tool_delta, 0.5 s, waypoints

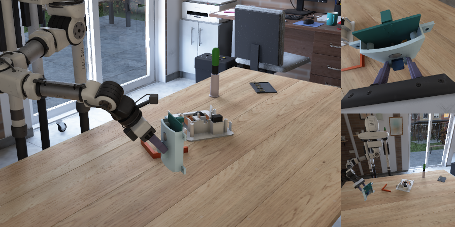R -32 627 1307, 60 77 22, 36 -1 -93, 45. Base. Camera 779, 0 37 93, 100 0 0

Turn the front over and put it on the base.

R568442515490489473490 B500500500
